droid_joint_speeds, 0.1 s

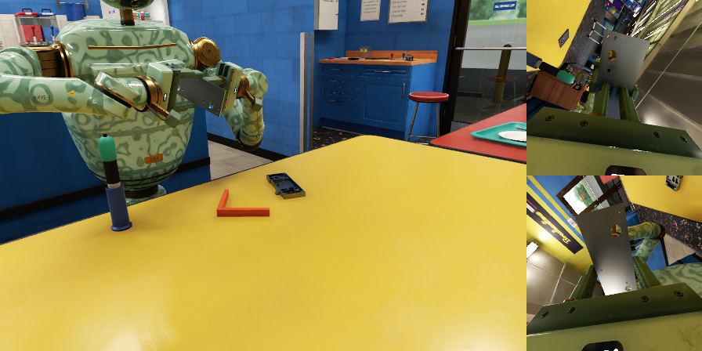R joints 98 45 -93 103 -18 55 2, 456 -11 310, -27 96 -6, -31 -14 -94, 62. L joints 33 17 -17 129 97 -65 -80, 451 8 310, 27 -96 6, 30 14 94, 19. Torso joints 246. Base. Camera 1204 -444 411, -72 61 -35, 65 76 -3

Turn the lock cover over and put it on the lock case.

[0.00, 0.00, 0.00, 0.00, 0.00, 0.00, 0.00, 0.52, 0.00, 0.01, 0.00, 0.04, -0.02, 0.00, 0.05, 0.86, 0.000, 0.000, 0.000, 0.00]
